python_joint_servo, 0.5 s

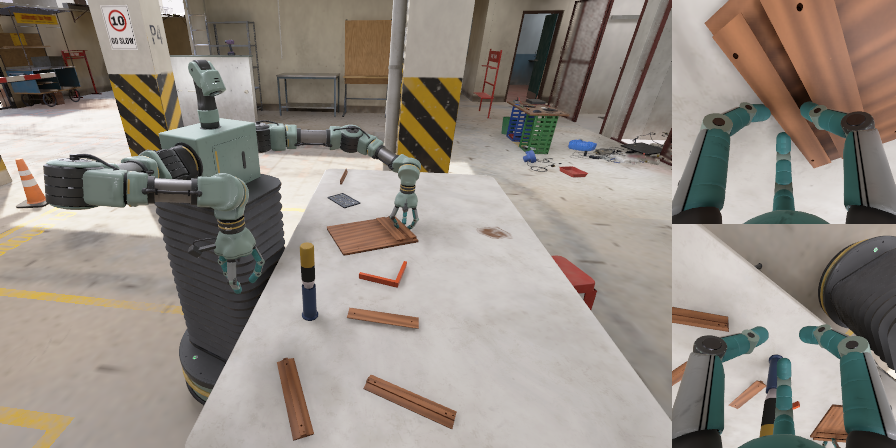R joints 125 62 -127 117 -107 94 84, 414 -341 170, 0 0 -100, -45 89 0, 39, tips 0 -28 146, 24 14 147, -24 14 146. L joints 89 41 -110 56 -105 86 -146, 601 408 25, -1 2 -100, -70 -71 -1, 36, tips 0 29 147, 21 -13 146, -21 -13 146. Torso joints 298. Base. Camera 958 -850 702, -42 78 -47, 88 47 0
right.servo_j([2.178, 1.082, -2.209, 2.051, -1.864, 1.634, 1.465])
right.gripper.move(0.039)
right.move_thumb(0.000, -0.028, 0.146)
right.move_index(0.024, 0.014, 0.147)
right.move_middle(-0.024, 0.014, 0.146)
left.servo_j([1.546, 0.718, -1.924, 0.979, -1.833, 1.509, -2.545])
left.gripper.move(0.036)
left.move_thumb(0.000, 0.029, 0.147)
left.move_index(0.021, -0.013, 0.146)
left.move_middle(-0.021, -0.013, 0.146)
torso.move(0.298)
base.move(0.000, 0.000, 0.000)

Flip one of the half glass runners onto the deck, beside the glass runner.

right.gripper.move(0.040)
right.move_thumb(0.000, -0.027, 0.147)
left.servo_j([1.544, 0.715, -1.924, 0.967, -1.831, 1.510, -2.554])
left.gripper.move(0.045)
left.move_thumb(0.000, 0.032, 0.147)
left.move_index(0.026, -0.016, 0.146)
left.move_middle(-0.025, -0.014, 0.146)
